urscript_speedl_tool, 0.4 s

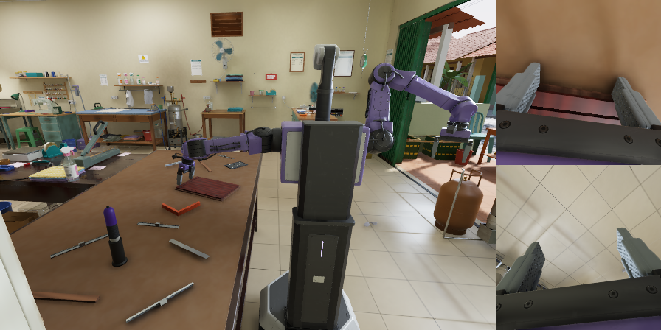R 874 312 1004, 0 100 0, -77 0 64, 94. L -384 562 1354, -23 97 12, 46 0 89, 94. Base. Camera 581, 0 33 95, 100 0 0

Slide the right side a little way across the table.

speedl(in_tool([0.000, 0.000, 0.000, 0.00, 0.00, 0.00]), a=5) # right
rq_move(0) # right
speedl(in_tool([-0.025, 0.000, -0.007, 0.00, 0.00, 0.00]), a=5) # left
rq_move(0) # left
set_base([0.000, 0.000, 0.000])
